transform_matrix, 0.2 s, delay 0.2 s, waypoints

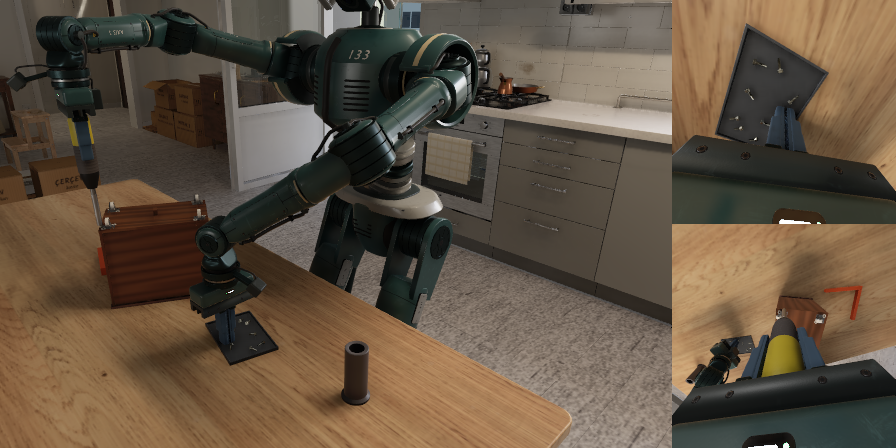R 604 -196 342, -1 0 -100, -13 -99 0, 37. L 491 88 15, 0 0 -100, 100 4 0, 2. Base. Camera 886 822 577, -63 -68 -38, -74 68 1
right matrix: 0.991 -0.130 -0.008 0.604 -0.131 -0.991 -0.002 -0.196 -0.008 0.003 -1.000 0.342; gripper: 0.037
left matrix: -0.037 0.999 -0.001 0.491 0.999 0.037 -0.002 0.088 -0.002 -0.001 -1.000 0.015; gripper: 0.002
base: 0.000 0.000 0.000

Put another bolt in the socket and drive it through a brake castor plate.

right matrix: 0.993 -0.114 -0.007 0.603 -0.114 -0.993 -0.002 -0.196 -0.007 0.003 -1.000 0.339; gripper: 0.001
left matrix: -0.032 0.999 -0.007 0.491 0.999 0.032 -0.011 0.088 -0.011 -0.007 -1.000 0.016; gripper: 0.000
